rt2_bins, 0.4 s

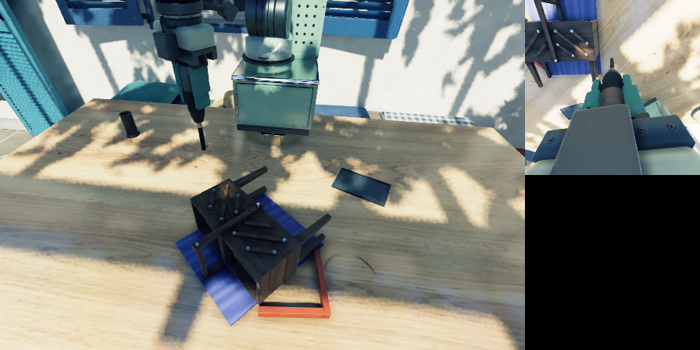R 390 -123 301, 0 0 -100, -53 -85 0, 32. Camera 816 61 502, -74 -9 -66, -14 99 1

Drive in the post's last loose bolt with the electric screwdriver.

0 171 186 125 129 128 107 196
